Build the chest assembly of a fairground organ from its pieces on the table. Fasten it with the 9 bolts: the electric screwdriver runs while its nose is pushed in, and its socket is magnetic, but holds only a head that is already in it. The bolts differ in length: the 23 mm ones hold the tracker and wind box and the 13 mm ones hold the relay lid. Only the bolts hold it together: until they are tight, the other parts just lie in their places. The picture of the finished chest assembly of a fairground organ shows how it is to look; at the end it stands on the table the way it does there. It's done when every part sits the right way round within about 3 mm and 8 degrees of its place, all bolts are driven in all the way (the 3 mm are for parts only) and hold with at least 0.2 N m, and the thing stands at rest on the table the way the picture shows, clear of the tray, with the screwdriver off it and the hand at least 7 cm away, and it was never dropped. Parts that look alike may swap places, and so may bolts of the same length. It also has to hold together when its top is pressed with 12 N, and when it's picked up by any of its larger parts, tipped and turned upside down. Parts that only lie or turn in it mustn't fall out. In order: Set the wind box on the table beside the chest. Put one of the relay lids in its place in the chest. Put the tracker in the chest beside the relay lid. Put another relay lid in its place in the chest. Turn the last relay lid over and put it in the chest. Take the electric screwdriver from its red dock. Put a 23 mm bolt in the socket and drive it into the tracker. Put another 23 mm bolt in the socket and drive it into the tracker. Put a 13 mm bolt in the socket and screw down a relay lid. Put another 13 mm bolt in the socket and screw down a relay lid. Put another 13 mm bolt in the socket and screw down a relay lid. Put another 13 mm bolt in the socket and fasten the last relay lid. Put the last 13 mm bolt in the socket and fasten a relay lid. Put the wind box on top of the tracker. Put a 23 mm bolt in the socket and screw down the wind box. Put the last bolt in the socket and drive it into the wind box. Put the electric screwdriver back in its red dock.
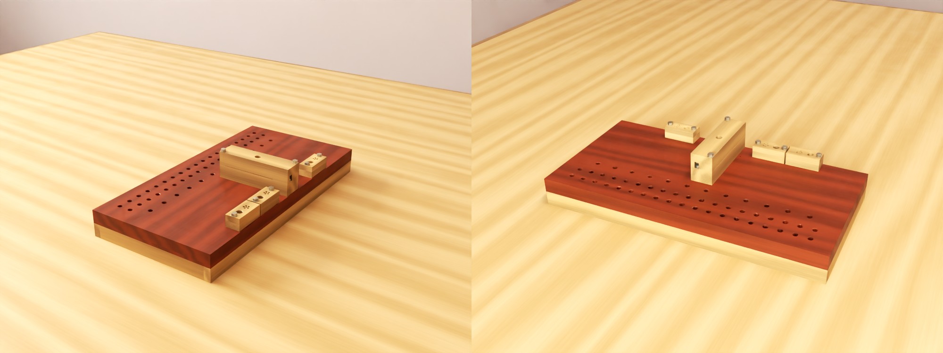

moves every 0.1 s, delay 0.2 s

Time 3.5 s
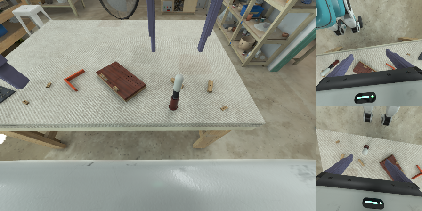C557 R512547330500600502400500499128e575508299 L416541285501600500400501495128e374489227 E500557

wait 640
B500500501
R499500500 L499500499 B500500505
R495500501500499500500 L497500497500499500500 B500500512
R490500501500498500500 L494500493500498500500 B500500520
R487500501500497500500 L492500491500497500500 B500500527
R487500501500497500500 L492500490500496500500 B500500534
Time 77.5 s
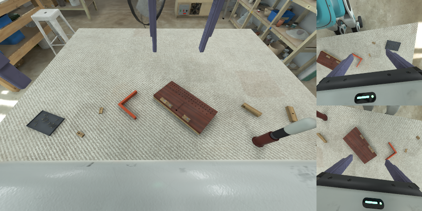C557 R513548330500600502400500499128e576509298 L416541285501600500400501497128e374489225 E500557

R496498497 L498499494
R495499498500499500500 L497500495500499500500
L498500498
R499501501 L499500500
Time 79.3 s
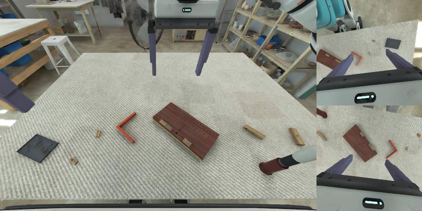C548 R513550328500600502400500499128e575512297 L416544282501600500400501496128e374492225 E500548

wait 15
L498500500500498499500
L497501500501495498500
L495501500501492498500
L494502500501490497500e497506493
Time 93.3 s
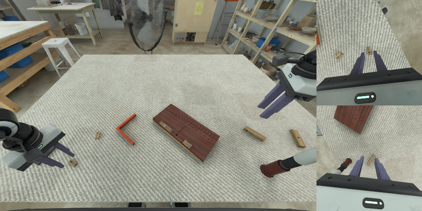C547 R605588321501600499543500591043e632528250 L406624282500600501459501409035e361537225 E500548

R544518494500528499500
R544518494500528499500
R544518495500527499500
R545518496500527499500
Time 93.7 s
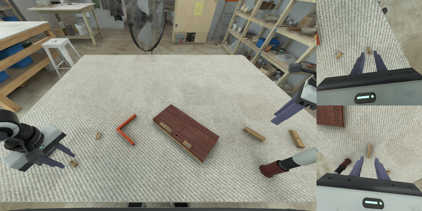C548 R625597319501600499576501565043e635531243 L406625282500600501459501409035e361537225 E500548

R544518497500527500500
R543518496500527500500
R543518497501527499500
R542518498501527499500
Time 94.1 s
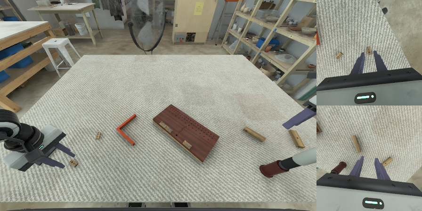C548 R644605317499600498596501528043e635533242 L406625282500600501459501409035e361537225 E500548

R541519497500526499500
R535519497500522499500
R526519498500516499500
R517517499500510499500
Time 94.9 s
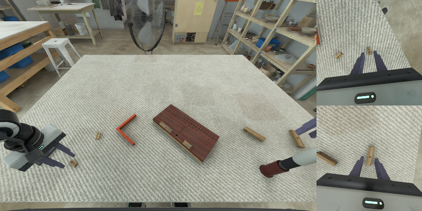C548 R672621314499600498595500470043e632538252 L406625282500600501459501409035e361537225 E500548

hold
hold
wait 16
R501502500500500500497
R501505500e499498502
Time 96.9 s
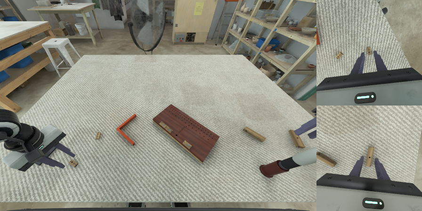C548 R672622314499600498595500470043e632538252 L406625282500600501459501409035e361537225 E500548

R501510500500501500490
R501515501
R501518501
R501517500
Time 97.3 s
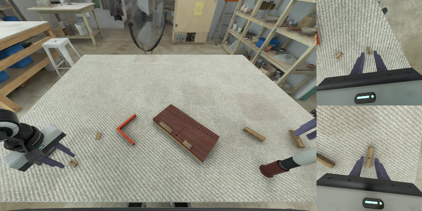C547 R672625314499600498595500469037e632538254 L406625282500600501459501409035e361537225 E500548

R500514500
R500509500
R500505500
R501502500501500500505
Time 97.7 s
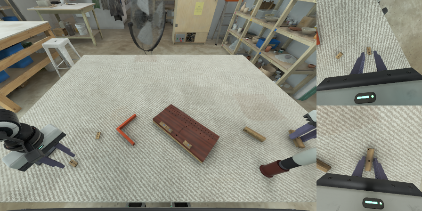C548 R672632314499600498595500469033e630541256 L406625282500600501459501409035e361537225 E500548

hold
hold
R500500500500500500477
hold
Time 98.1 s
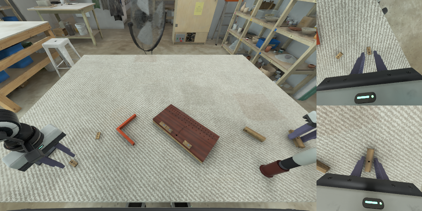C547 R673633315499600499595500469038e630542256 L406625282500600501459501409035e361537225 E500548

hold
hold
hold
hold
hold
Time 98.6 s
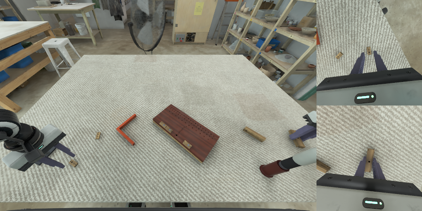C548 R673633315499600499595501469023e630542256 L406625282500600501459501409035e361537225 E500548

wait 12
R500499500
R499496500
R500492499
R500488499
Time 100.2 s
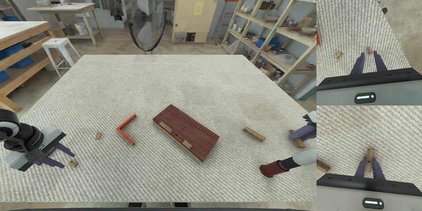C548 R673632315499600499595500469023e630542256 L406625282500600501459501409035e361537225 E500548

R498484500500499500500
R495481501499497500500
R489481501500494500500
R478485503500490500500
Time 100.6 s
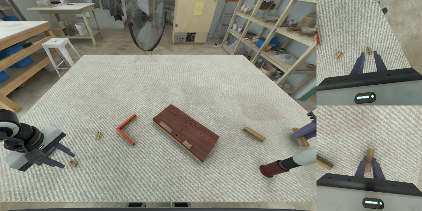C548 R672626314500600499595500470023e631539254 L406625282500600501459501409035e361537225 E500548

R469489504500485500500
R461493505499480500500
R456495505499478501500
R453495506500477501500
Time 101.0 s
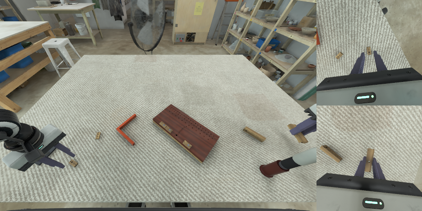C547 R661620316501600499599499488024e634536248 L406625282500600501459501409035e361537225 E500548

R452494505500477501500
R452495504500477501500
R453495503500477501500
R453496502499477501500e499496504
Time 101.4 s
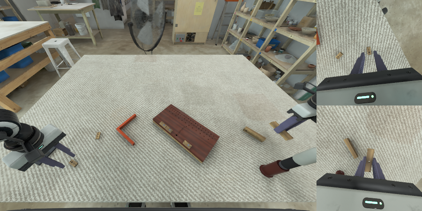C547 R640618318501600498597499524023e635535244 L406625282500600501459501409035e361537225 E500548

R452496500499477501500 Le500502499
R452497498500476501500e498496507
R452497497500477501500 Le500503499
R452496496500477501500e496496511
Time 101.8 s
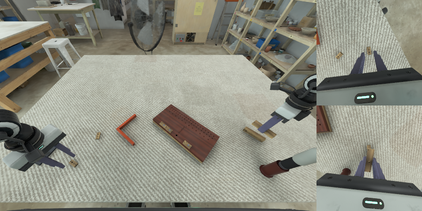C548 R619616318501600499583500556023e634535245 L406625282500600501459501409035e361537225 E500548

R454497494499477500500 Le500503498
R455496494500477500500e495495514
R455499491499477501500
R455498490499478501500
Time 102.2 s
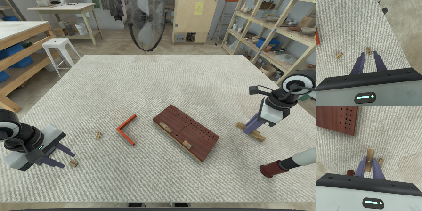C547 R598615316502600499558500582023e633533250 L406625282500600501459501409035e361537225 E500548

R456498487499478501500
R456497486500478501500e492495517
R456497484500478501500 Le500504498
R456496482500478500500e489495521
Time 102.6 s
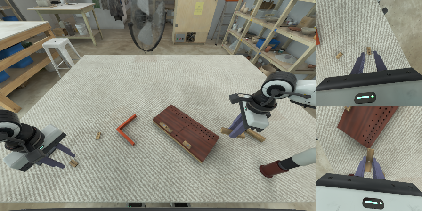C548 R578614311502600499527500596023e630533257 L406626282500600501459501409035e361537226 E500548

R456496480499479500500
R456495481499479501500
R457498480499479501500
R459499481500479501500e478496527
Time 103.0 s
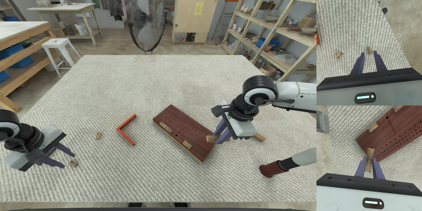C547 R559613302503600500494501600023e625531266 L406625282500600501459501409035e361537226 E500548

R460501482500479501500
R460504481500480501500
R460509480500481501500
R461515479499481501500
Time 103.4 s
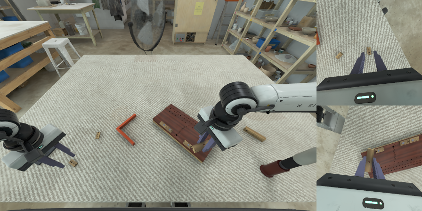C548 R541612294502600500462500593023e615529279 L406625282500600501459501409035e361537225 E500548

R463519479499482501500
R468522481500484500500e463511523
R474523485500487500500
R481523490500491501500
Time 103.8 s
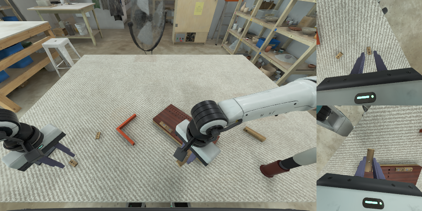C548 R524619284502600500438501578023e599532291 L406625282500600501459501409035e361537225 E500548

R488522494500494501500
R494519498
R498515500
R500510500
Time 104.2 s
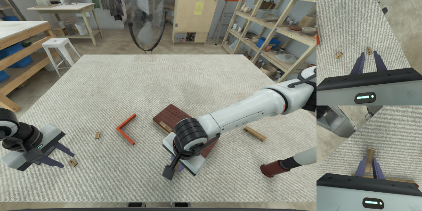C548 R517628280502600500428501570023e588538297 L406624282500600501459501409035e361537225 E500548

R500506500
R499503501
hold
hold
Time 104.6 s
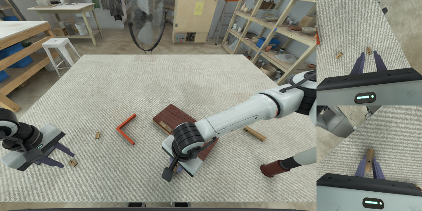C547 R517632280501600500428501570023e587541297 L406624282500600501459501409035e361537225 E500548

hold
hold
hold
hold
R500503501500500500514
R500503501500500500511
L500500500
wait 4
R500502500
hold
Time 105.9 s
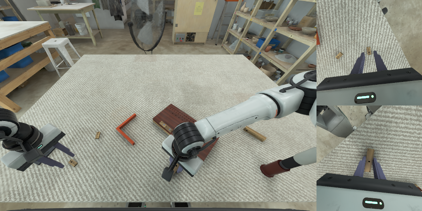C547 R517632280502600501428501570034e587541297 L406624282500600501459501409035e361537225 E500548

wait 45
L500500500500500500503
L500503500
L500507499500501499495
L501512499
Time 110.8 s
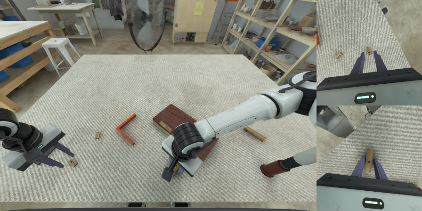C548 R517632280502600500428501570034e587542297 L406624282500600501459501409035e361537225 E500548

L501516500500500500490
L501516500
L500514500
L500511500
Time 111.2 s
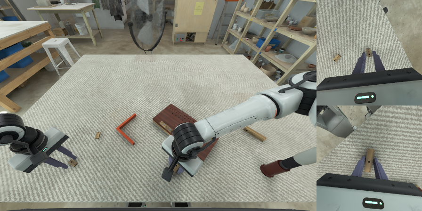C548 R517632280502600500428501570034e587542297 L407630282500600501459501409028e361537227 E500548

L500507501
hold
hold
L500500500500500500481
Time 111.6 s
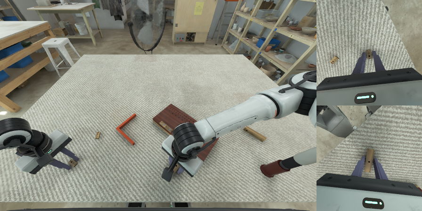C548 R517632280502600500428501570034e587541297 L407634282500600501459501409028e361537229 E500548

hold
hold
hold
hold
hold
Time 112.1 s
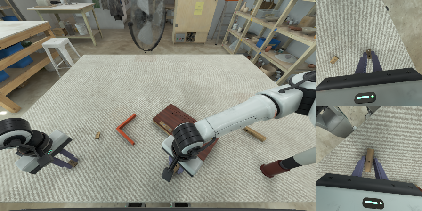C548 R517632280502600500428501570034e587542297 L407634282500600501459501409016e361537229 E500548

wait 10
R500499500 L500499500
R500497500 L500496500
R500493500 L500492500
R501488500 L500487500
R502483500 L502483500
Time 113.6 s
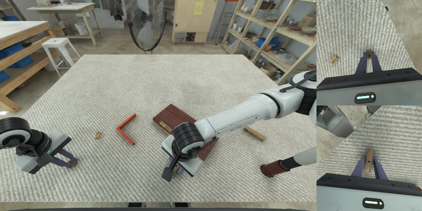C548 R517631280502600500428501570034e587541297 L407633282501600501459501409016e361537229 E500548

R504480501 L505481501499501500500
R509480503 L511482504
R518481506 L521487508500502500500
R527482510 L531491511500503500500
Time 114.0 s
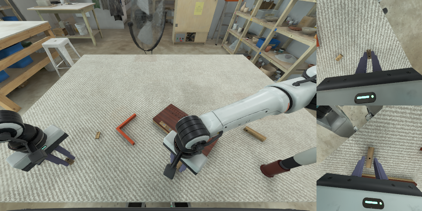C547 R518624281501600501428501570034e589537297 L408625282501600500458501409016e361537227 E500548

R534483513500501500500e538484477 L538494513500503500500
R538485515500501500517 L543496514500503499500
R540487515 L544496515500504499500
R541489515500500500540 L544496514500504499500
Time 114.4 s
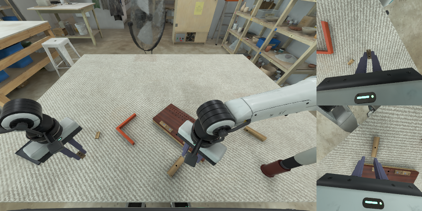C548 R531615285501600501429500570034e602530289 L422621287500600500455500411016e363533242 E500548

R543493515500501499540e533495465 L543497514500503499500
R544497515500501499540 L543497514501503499500
R543500515500500499540 L542497515501504500500
R543502515500500499535 L542496515500504500500
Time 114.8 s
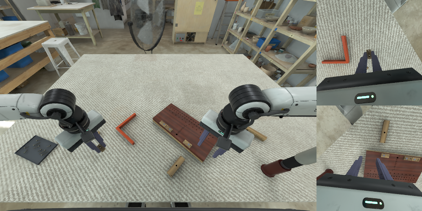C547 R549611292501600501429500571064e619527274 L441619294500600500450500413016e373529264 E500548

R543503516e517502471 L543496515500504499500
R543503516 L544496515500504499500
R543503516501501499500 L544497516501503499500
R543503516 L544497517501503499500
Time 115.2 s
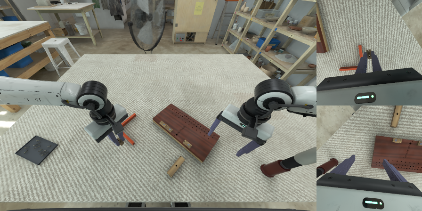C548 R568613299501600500429500571109e629530260 L460619300500600500445500417016e388528282 E500548

R544502516 L544496517500504499500
R544501516500501500500 L543496516500504500500
R544502517 L543497515501504500500
R543503517 L543498516501504499500
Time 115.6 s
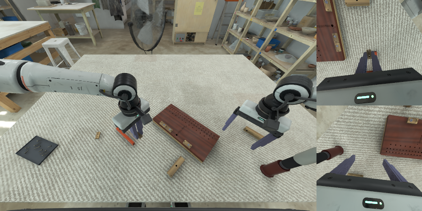C548 R587614306501600501430500572109e633532249 L480617308500600499440500420016e405529293 E500548

R543503516e501498496 L543497516500503499500
R541503515501501499500 L542497515501503499500
R539506514 L540498514501503499500
R534509511 L533502512501503500500
